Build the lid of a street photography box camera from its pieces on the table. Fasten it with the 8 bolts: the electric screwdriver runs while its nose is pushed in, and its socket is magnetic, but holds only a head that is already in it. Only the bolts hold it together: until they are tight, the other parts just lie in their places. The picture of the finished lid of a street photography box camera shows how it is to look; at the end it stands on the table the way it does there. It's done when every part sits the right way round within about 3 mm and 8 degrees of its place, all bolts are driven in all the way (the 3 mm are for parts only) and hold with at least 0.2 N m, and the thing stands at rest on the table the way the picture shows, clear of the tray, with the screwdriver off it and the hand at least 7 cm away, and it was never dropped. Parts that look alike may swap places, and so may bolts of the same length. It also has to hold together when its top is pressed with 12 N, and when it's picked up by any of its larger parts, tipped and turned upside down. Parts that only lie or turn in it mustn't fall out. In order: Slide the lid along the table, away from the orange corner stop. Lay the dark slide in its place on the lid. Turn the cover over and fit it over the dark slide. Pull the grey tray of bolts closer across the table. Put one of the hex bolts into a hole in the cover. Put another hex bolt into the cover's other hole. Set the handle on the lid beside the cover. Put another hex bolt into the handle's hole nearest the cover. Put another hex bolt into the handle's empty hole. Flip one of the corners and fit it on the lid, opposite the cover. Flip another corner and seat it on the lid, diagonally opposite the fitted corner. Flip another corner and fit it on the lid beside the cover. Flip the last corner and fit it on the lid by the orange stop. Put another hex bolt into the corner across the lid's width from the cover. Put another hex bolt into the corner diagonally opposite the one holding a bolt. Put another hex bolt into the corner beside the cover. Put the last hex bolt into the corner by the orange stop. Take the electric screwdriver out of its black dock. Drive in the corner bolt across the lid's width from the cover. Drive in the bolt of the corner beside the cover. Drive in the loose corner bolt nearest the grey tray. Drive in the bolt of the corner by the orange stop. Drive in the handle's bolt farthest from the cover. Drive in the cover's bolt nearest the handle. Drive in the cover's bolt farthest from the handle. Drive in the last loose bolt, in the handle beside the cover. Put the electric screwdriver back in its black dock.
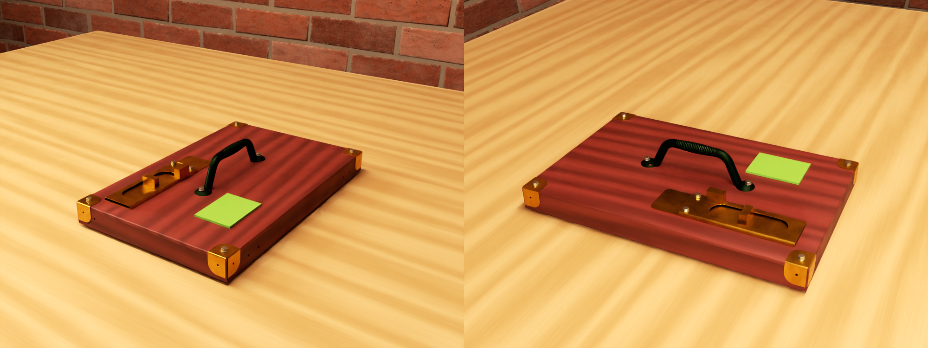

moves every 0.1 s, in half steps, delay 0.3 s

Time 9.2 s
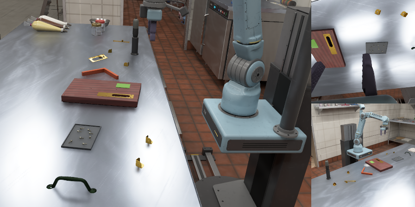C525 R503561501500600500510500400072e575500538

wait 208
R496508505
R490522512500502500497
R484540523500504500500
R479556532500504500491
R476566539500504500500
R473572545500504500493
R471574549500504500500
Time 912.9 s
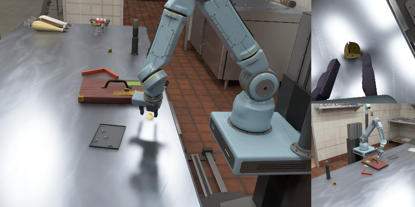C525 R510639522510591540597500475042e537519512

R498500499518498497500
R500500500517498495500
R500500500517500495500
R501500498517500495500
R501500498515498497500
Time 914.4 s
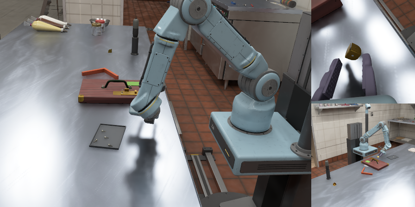C525 R510640521517562577598500479038e529532490

hold
hold
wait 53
R501504506502498501500
R500510513
R499510514
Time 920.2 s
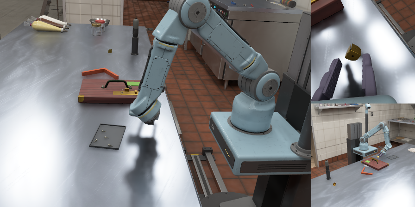C525 R510640521517558580598500479038e528533488

R497506510
hold
R499502502
R500500500502500501487
R500500500
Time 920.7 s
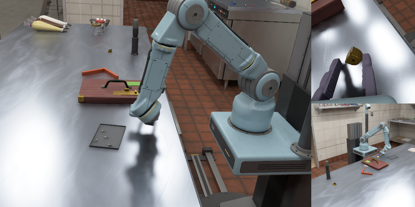C525 R510641524517558580598501479038e527535488

hold
hold
hold
R500500500500500500493
R500500500500500500504
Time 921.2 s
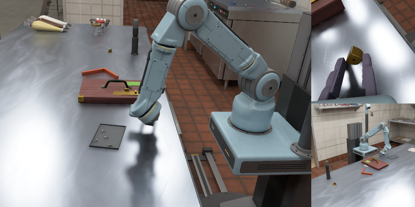C525 R510642524516557580598501479030e527535488

hold
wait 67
R500492500
R502478501
R502468501497502500500
R499466502496506499500
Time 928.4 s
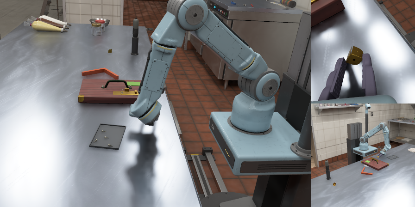C525 R510641524516557580598501479030e527535488

R499468504494514501500
R499474507489524504500
R497480510485532506500
R496484515485534506500
R496488517487534507500
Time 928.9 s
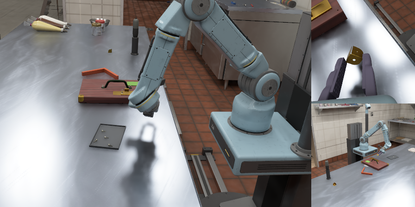C525 R510633525522560577596501472030e531529492

R496488517487534507500
R498490519487534507500
R498490519487534510500
R498490519488534511500
R498490519488534511500
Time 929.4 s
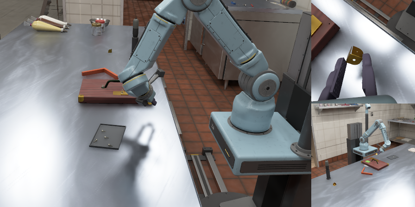C525 R509629529539572558582501443030e532524504

R496492520488534511500
R496492520490534512500
R498494519491534514500
R498494519491534514500
R498496519491534514500
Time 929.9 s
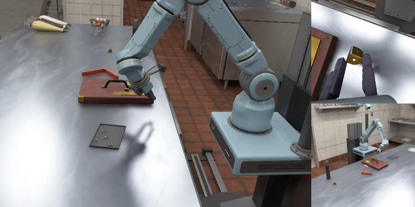C525 R508627534546582535559501419030e534521515

R498496519493534515500
R498496519495534516500
R496496520495534516500
R498496522497534516500
R498496522497534516500
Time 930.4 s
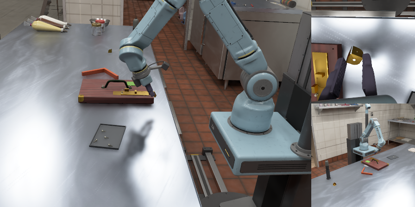C525 R507625539542590514530501405030e538518523

R498496519497534516500
R496498520500534516500
R498500519502534517500
R496500517502534517500
R496500517503534515500
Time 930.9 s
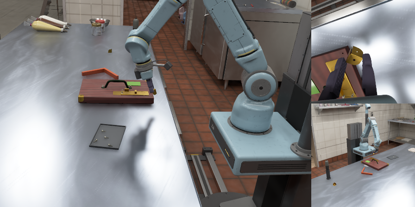C525 R507624545530595499497500400030e543515529

R497500516504532514500
R497502516504530514500
R497504516504530514500
R497504513506528512500
R497504510506526512500
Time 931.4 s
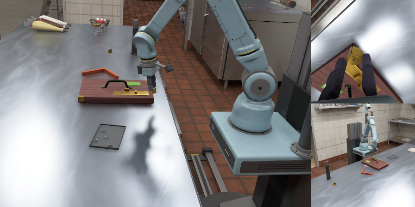C525 R506624550515599495466501406030e547512532

R498508509507526511500
R499510507507524511500
R499516504505518507500
R500524503503510503500
R498526499502504501500
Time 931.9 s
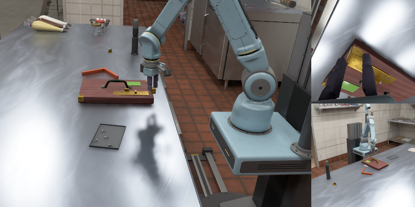C525 R505626553502600498443500418030e549511531

R500514497
hold
hold
hold
hold
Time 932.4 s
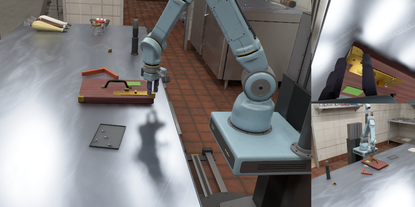C525 R505631553500600500437500422030e546513531

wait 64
R500506503500502500500
R499512504501506498500
R498514506501508498500
R499514504500506500500
R499514504500506500500
R496514505501506498500
R496510505
R496506505
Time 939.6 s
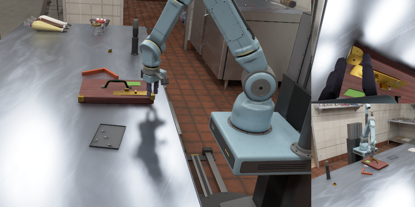C525 R505634554500600501433501425030e543514532

hold
R497500503502500501514
R497500503502500501505
hold
hold
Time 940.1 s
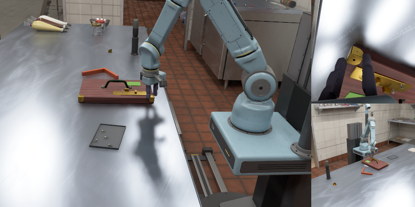C525 R504636555501600501431502427030e541516532

hold
hold
hold
R505498494500496500500
R513496490499492502495
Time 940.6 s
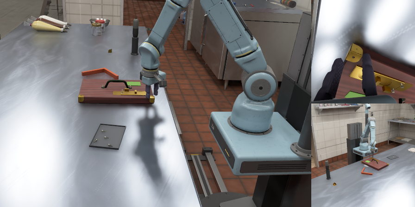C525 R504636556501600502431502427035e541516532

R517494488499492502500
R516494490499492502485
R516498493499492502500
R520502498
R514508501
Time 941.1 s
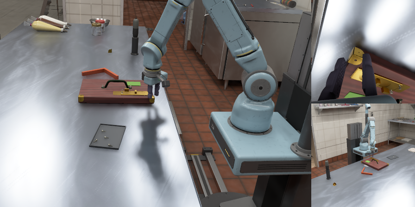C525 R506635554500600501435501424030e543515532

R507512501
R499510502
R496504502
R495502503
R495500506
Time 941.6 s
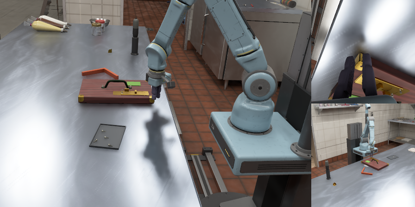C525 R510636553499600501437500422015e545514533

R495500506
R496500505
R496500505
R497500503500500500500
R497500503
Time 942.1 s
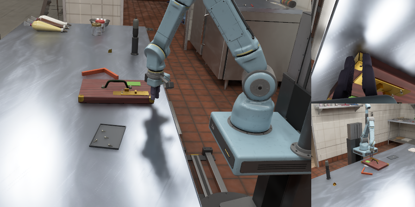C525 R509637554500600500437500422015e544515534

hold
hold
hold
hold
hold
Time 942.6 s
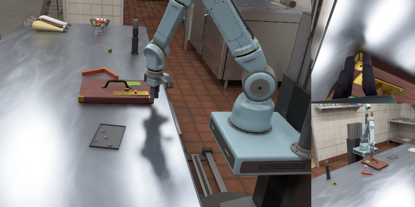C525 R509637554500600500437500422015e543515534

hold
hold
hold
hold
hold
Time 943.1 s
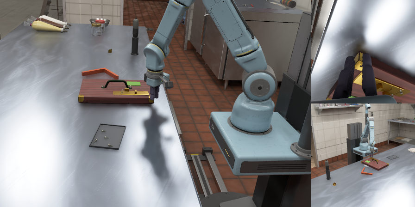C525 R509637554500600500437500422015e543515534

hold
hold
hold
hold
hold
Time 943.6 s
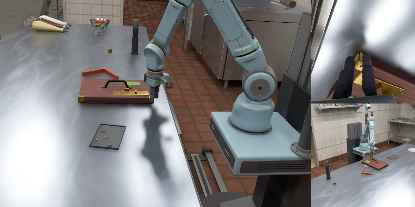C525 R509637554500600500437500422015e543515534

hold
hold
hold
hold
hold
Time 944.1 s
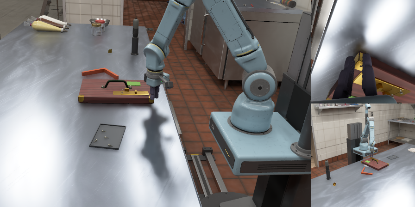C525 R509637554500600500437500422015e543515534

hold
hold
hold
hold
hold
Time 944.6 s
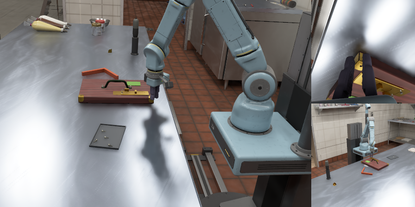C525 R509637554500600500437500422015e543515534

hold
hold
hold
hold
hold
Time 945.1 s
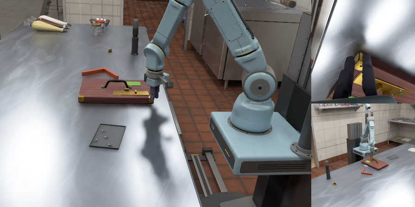C525 R509637554500600500437500422015e543515534

hold
hold
hold
hold
hold
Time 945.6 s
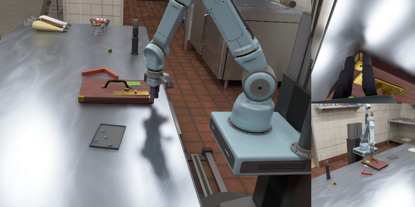C525 R509637554500600500437500422015e543515534

hold
hold
hold
hold
hold
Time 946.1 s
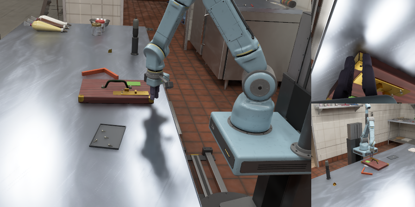C525 R509637554500600500437500422015e543515534

hold
hold
hold
hold
hold
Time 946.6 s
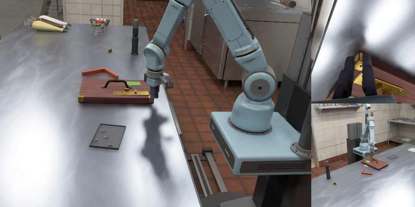C525 R509637554500600500437500422015e543515534

hold
hold
hold
hold
hold
hold
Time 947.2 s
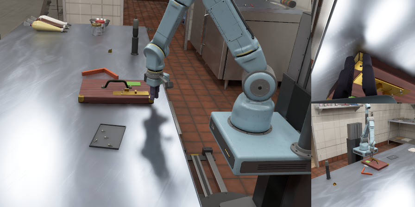C525 R509637554500600500437500422015e543515534

hold
hold
hold
hold
hold
hold
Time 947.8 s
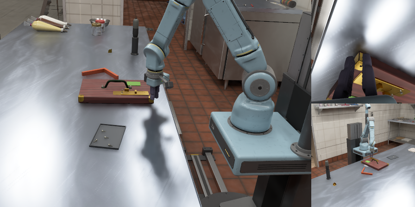C525 R509637554500600500437500422015e543515534

hold
hold
hold
hold
hold
hold
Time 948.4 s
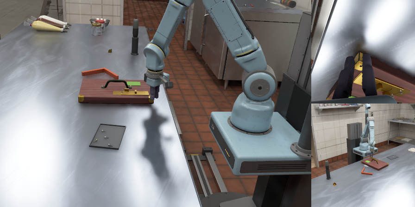C525 R509637554500600500437500422015e543515534

hold
hold
hold
hold
hold
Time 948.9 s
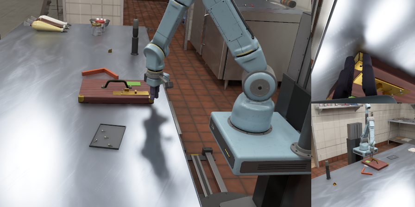C525 R509637554500600500437500422015e543515534

hold
hold
R499500502500500500510
hold
R497498497
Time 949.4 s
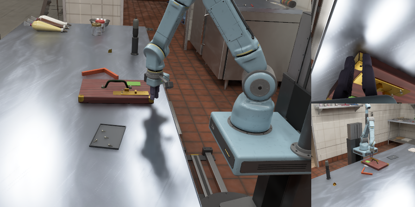C525 R509637554500600500437500422015e543515534

R498490493
R502480491
R505462494
R501446498501502498500
R496426502500504497500
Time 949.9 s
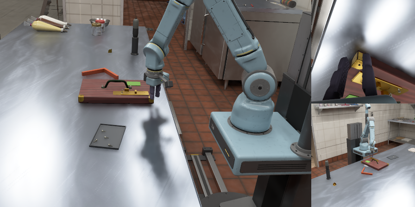C525 R508635553500600500437500422025e544514533

R491410505497508497500
R486400511495512496500
R477402515495512493505
R467404522494514492500
R459406528492518494500
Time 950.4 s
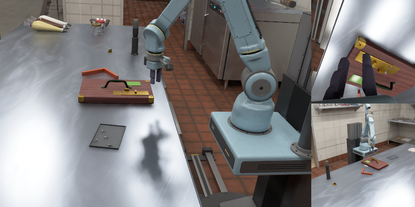C525 R507616554501600499434500425025e555507528

R450414536491522492500
R440424542489522491504
R438436545489522491500
R439450543488524493500
R447466537489520494500
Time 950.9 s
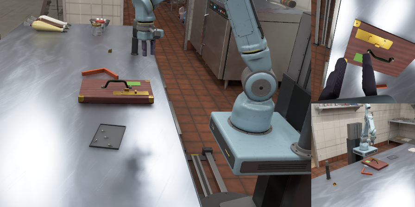C525 R497591561507599491422500437033e559505529

R459480528493514497500
R476490517496508499500
R491498508498504499504
hold
R498500499
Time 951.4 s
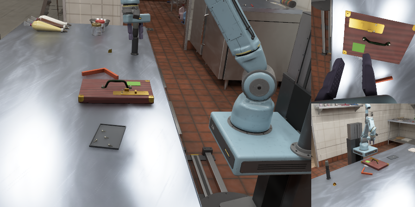C525 R483579571510598482413500452034e546513537

R500500500500500500497
R500500500
hold
hold
hold
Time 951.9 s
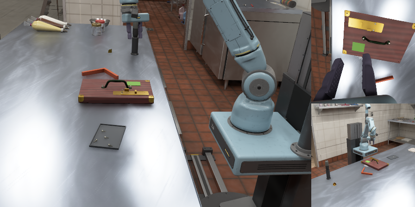C525 R483579571511598481412500452035e545515538

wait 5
B500498500
B500494500
B500487500
B500479500
B500472500
B499466500
B499460499
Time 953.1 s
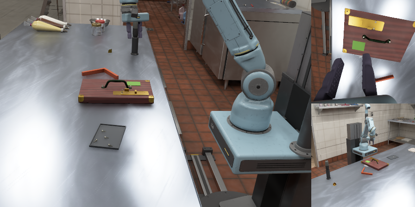C525 R482579574511598482412500452035e545515540

B499454499
B499449500
B499444500
B499440499
B499437499
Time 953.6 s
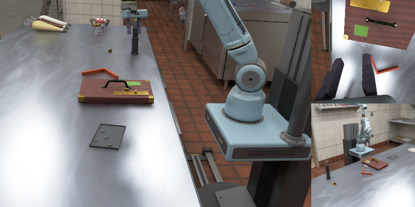C525 R480580594511598481412501453035e543514560

B499435500
B499433500
B498431499
B499431499
B499431500
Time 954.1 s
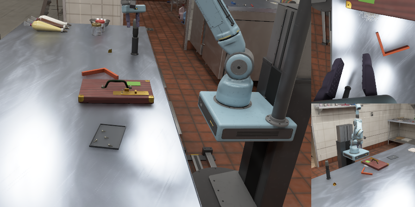C525 R477579627510598481412500453035e539515593

B499432500
B499433499
B499436499
B499439500
B499443500
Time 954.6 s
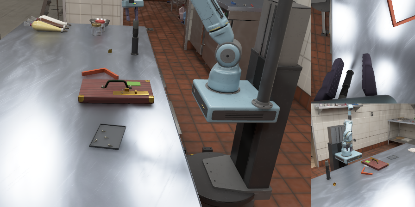C525 R474579665510598481412500453035e536515631

B500448499
B499452499
B499457500
B500463500
B500470500
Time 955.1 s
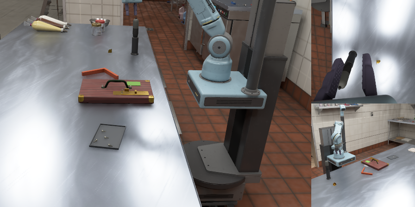C525 R471579698510598481412500453035e533515664

B499476500
B499483500
B500490500
hold
hold
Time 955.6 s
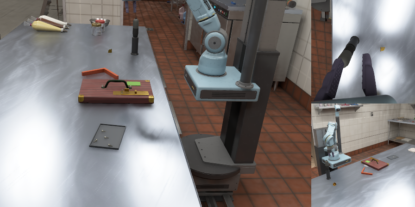C525 R469580717510598481412500453035e531515683

hold
hold
hold
hold
hold
